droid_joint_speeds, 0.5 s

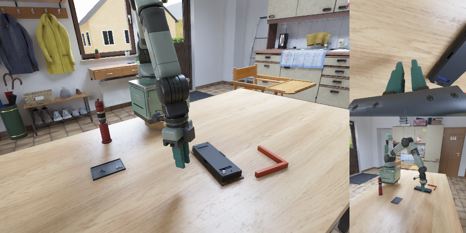R joints 29 52 10 101 -10 24 -37, 477 -206 846, 8 4 -100, -39 92 0, 18. Camera 888 -490 1195, -78 50 -37, 56 82 -6

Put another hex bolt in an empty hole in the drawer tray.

[-0.10, 0.08, -0.36, -0.21, 0.31, 0.47, 0.70, 0.81]
